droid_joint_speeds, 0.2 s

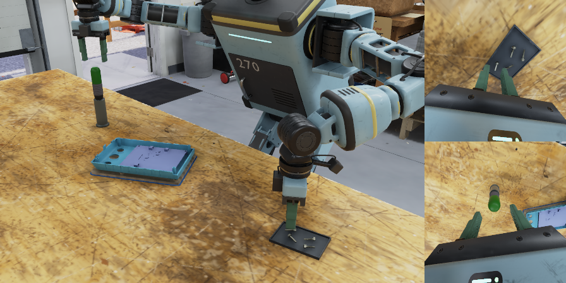R joints 124 71 -75 102 96 -108 2, 467 -427 247, 0 0 -100, -50 87 0, 63. L joints 118 66 -103 98 -93 75 157, 499 413 36, 0 0 -100, 82 58 0, 25. Torso joints 366. Base. Camera 1156 832 597, -63 -64 -44, -71 71 -1

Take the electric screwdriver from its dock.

[-0.08, 0.06, -0.02, 0.03, -0.04, 0.09, -0.04, 0.43, 0.00, 0.00, 0.00, 0.01, 0.00, 0.00, 0.01, 0.77, 0.000, 0.000, 0.000, 0.00]
